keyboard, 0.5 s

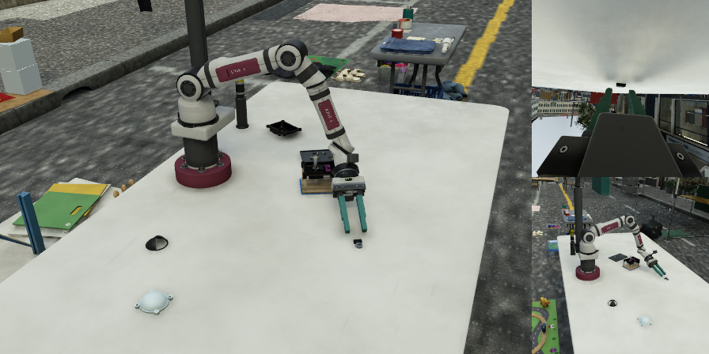R 192 749 1119, 5 47 -88, 100 0 5, 30. Camera 1535, -2 47 88, 100 4 0

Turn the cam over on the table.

> d2 f2 s12
